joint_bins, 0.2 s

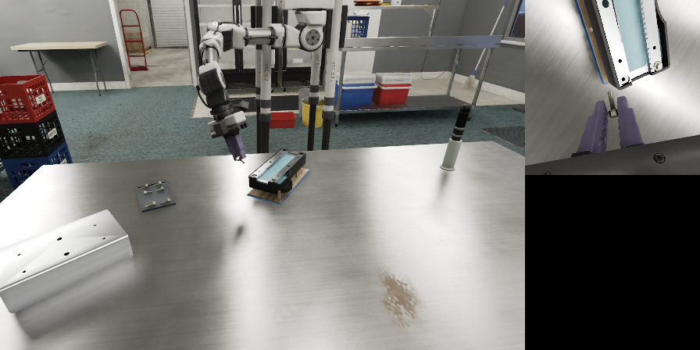R joints 83 93 -105 85 114 -60 31, 730 -314 124, 27 30 -92, 56 73 40, 14. Torso joints 690. Base. Camera 1597 -342 520, -88 10 -47, 12 99 -1

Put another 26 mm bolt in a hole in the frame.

130 128 129 131 125 131 127 21 128 128 128 128
